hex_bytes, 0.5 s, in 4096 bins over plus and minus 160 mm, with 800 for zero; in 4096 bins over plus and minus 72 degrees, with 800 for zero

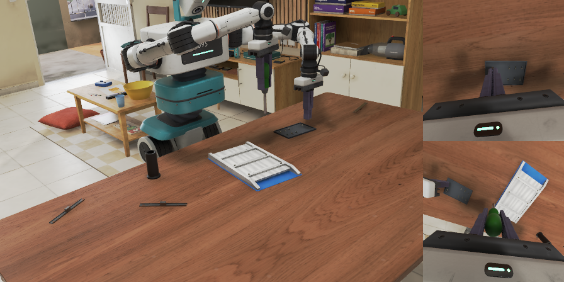R 157 469 1605, -1 100 0, -61 -1 -79, 35. L 345 661 1770, -3 100 -4, -75 -5 -66, 2. Base. Camera 722, -3 39 92, 100 7 0

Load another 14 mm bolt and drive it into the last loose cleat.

81C75B984800800800FFF7E69147C86F17DC461FFF800800800
